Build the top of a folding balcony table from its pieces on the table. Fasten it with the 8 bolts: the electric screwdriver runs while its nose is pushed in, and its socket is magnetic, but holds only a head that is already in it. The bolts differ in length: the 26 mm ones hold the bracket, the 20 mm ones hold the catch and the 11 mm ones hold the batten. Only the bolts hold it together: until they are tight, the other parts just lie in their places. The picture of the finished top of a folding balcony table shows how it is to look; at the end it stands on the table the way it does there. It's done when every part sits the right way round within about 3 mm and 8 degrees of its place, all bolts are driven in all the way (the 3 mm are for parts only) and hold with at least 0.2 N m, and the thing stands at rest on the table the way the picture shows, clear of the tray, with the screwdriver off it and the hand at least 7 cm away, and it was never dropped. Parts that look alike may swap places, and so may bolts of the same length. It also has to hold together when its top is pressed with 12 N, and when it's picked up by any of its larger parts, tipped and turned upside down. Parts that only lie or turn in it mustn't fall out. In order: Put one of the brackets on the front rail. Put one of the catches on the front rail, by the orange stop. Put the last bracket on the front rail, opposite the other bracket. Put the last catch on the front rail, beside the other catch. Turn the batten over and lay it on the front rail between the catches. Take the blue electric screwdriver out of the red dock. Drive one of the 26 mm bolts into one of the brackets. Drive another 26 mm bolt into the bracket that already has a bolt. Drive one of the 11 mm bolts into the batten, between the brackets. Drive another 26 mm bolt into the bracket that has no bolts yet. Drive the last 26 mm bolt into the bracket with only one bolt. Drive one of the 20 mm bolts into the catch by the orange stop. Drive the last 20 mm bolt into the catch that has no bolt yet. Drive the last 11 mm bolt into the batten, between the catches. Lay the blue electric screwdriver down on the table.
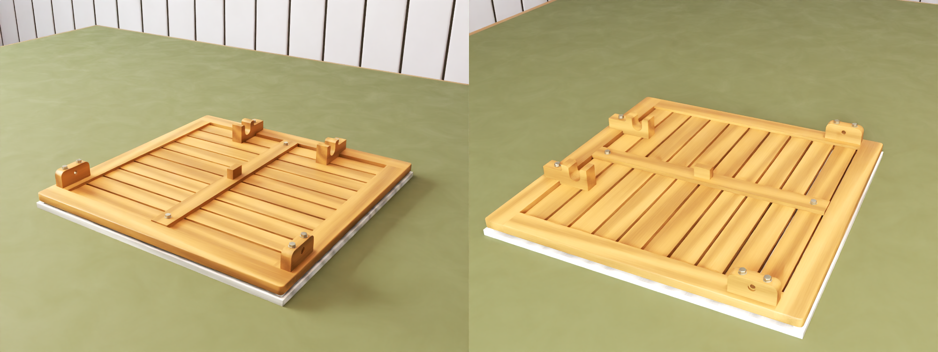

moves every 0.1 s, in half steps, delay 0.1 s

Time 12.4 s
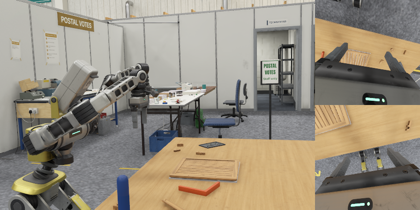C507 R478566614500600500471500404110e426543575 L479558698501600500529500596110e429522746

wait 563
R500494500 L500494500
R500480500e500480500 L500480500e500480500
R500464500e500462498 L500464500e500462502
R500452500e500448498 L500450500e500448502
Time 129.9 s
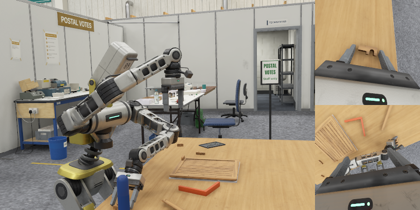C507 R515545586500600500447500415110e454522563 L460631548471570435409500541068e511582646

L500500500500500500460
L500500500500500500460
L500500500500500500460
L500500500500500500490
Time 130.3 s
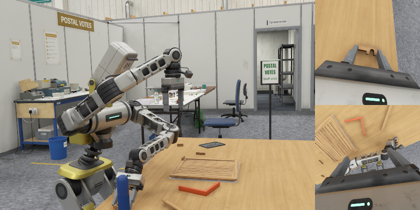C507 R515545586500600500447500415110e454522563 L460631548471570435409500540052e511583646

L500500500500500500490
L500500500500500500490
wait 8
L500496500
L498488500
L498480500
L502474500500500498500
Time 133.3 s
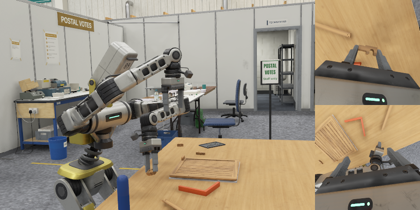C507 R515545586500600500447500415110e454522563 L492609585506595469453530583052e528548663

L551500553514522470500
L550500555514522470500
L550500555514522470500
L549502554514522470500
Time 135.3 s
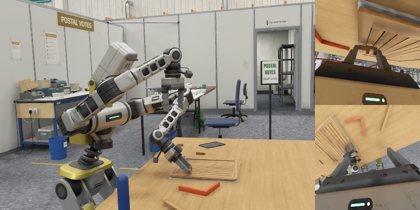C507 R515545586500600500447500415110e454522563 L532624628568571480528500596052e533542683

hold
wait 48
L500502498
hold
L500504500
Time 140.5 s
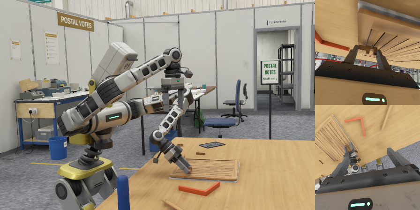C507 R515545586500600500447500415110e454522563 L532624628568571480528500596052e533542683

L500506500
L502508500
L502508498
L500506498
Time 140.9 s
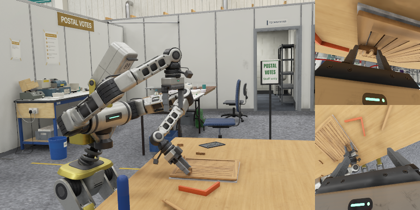C507 R515545586500600500447500415110e454522563 L533625628568571480528500596052e533543683

L500506500
L500506500
L500506500
hold
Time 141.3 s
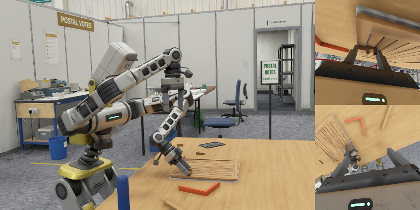C507 R515545586500600500447500415110e454522563 L533626628568571480528500596052e534544682

hold
hold
hold
L498502498
hold
L498502498500502502500
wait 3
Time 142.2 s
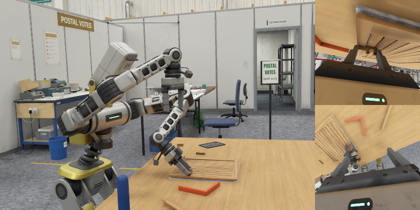C507 R515545586500600500447500415110e454522563 L533626628568571480528500596052e534544683

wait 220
L498502500500500502515
hold
hold
hold
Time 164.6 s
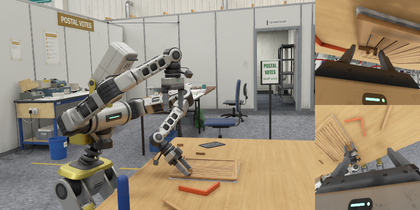C507 R515545586500600500447500415110e454522563 L532626628567571480528500596067e534544683

hold
L502494500
L502488500
L500476498
L500464498500500498460
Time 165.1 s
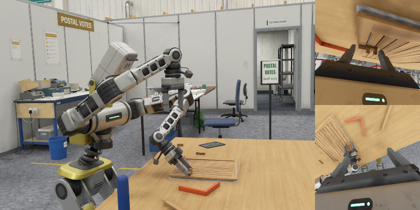C507 R515545586500600500447500415110e454522563 L533625628567572480528501596067e534543683

L504456503500496500460
L508456510500492502460
L516462521497484504500
L524470531495476505474
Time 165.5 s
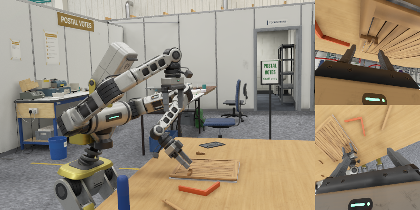C507 R515545586500600500447500415110e454522563 L534616630567572483524501597035e533536689

L531478541495468507500
L536482546494464509500e498490542
L538484546492462509500
L538484544492462509500
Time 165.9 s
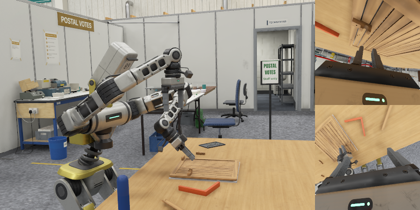C507 R515545586500600500447500415110e454522563 L540611637566575493504505600024e532535696

L538482544492462509500
L538482546495462507500
L534484547495462507500
L532486547494462509500
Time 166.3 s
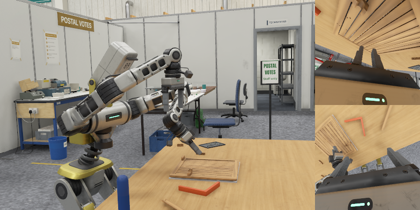C507 R515545586500600500447500415110e454522563 L549607648561579509472510596024e531535708

L529488550492462509500
L526490554493462507500
L523492560495462507500
L519496561495462507500
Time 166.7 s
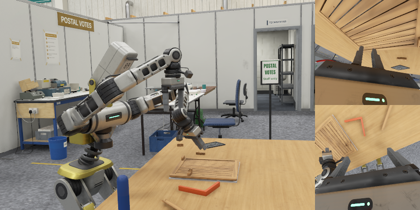C507 R515545586500600500447500415110e454522563 L554605658553583519449513585024e530536715

L516500566495462507500e486506542
L513500568495462505500e485514546
L511496567497462506500e487528548
L512496565497462507500
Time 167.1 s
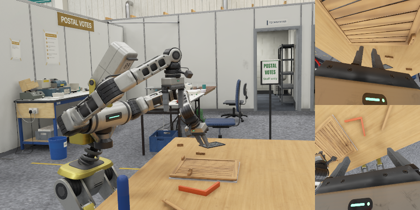C507 R515545586500600500447500415110e454522563 L558605671542586528427513567024e527538725

L512496565495462507500
L510498565495462505500
L508498565497462506500
L510498561497462506500
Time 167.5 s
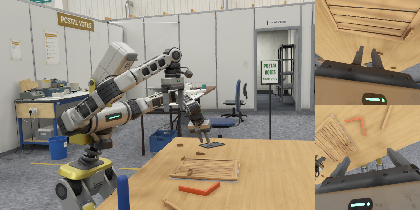C507 R515545586500600500447500415110e454522563 L560604686528589535411511544024e524543734

L508498563495460505500
L503500566495460505500
L494502570495462505500
L488502571497462504500
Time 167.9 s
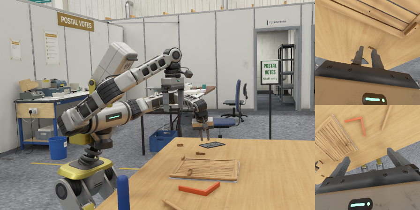C507 R515545586500600500447500415110e454522563 L562604699514592538402508516024e520547742

L486504573498462502500
L486508573498462502500
L486508573497460504500
L486506573497460504500
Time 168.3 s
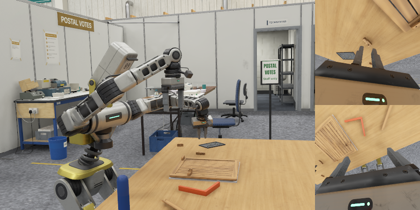C507 R515545586500600500447500415110e454522563 L559605715501593537401506487024e513553750

L486506571498462502500
L486506571498462502500
L486504573497462504500
L482504574495462503500
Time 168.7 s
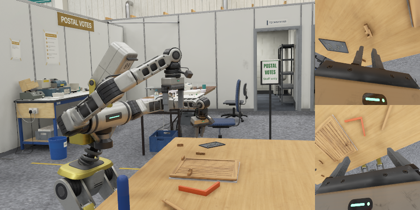C507 R515545586500600500447500415110e454522563 L556606730489594533409504459024e505559757

L478508573498462502500
L474512570498460500500
L471516568498460498500e457518522
L466518569498462498500
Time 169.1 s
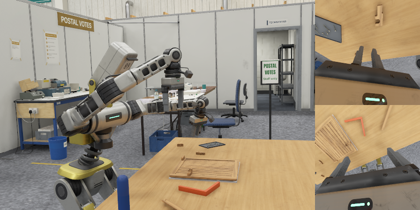C507 R515545586500600500447500415110e454522563 L551608746479594526424501435024e497564761

L465520566498462498500e451504521
L463522564498462498500e451496519
L463520564498462498500e454490517
L465520564499462496500e456486516
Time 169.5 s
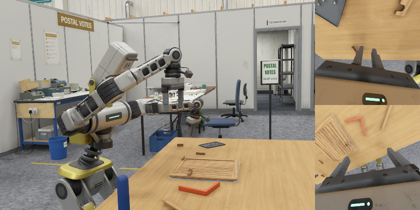C507 R515545586500600500447500415110e454522563 L544612760475595518446501416024e487566766

L465518564499460496500e459482512
Re500500502 L467518565499460496500e465478512
L472522562498464498500e474474507
L475528556500470498500
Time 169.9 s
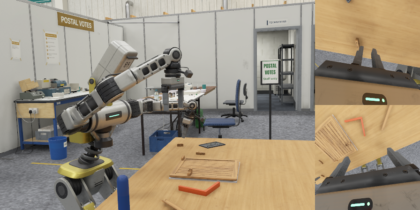C507 R515545586500600500447500415110e454522563 L535617775473596507476501403024e477561769

L482528541500476498500
L486532528500484498500
L495526513500492498500
L499518504
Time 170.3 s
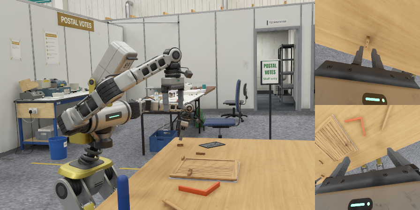C507 R515545586500600500447500415110e454522563 L532622783473596503490501400024e476560769

L500510500500500500500
L502504500
hold
hold
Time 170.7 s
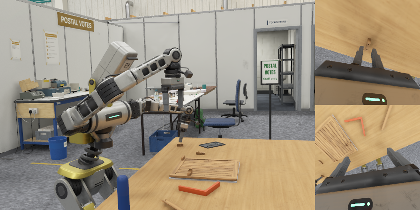C507 R515545586500600500447500415110e454522562 L532625784474596503492501400024e476561769

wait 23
L500502500
L500508500
L500514500
L498520500
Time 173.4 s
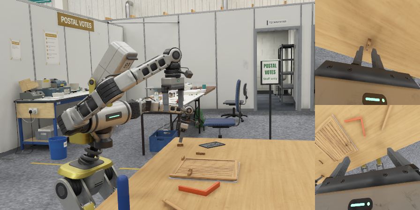C507 R515545586500600500447500415110e454522563 L532625784474596503491501400024e476561769

L498522500498500500500
L498524500
L500518500
L498512502
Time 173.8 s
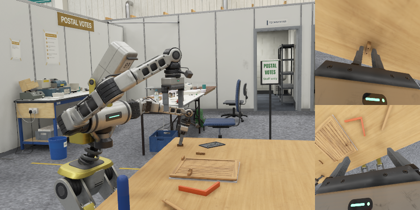C507 R515545586500600500447500415110e454522563 L532630784474596502491500400024e477561769

hold
hold
L500500500500500500475
hold
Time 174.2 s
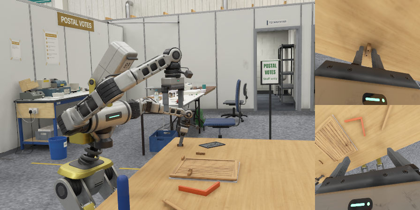C507 R515545586500600500447500415110e454522563 L531632784474597502491500400024e477561769

hold
hold
hold
hold
